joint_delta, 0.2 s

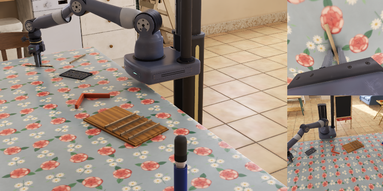R joints 49 84 22 0 73 -12, 506 -506 14, 0 -1 -100, -60 -80 0, 20. Torso joints 499. Base. Camera 936 1789 773, -39 -83 -40, -90 44 -3

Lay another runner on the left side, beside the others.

R500501499500501500480
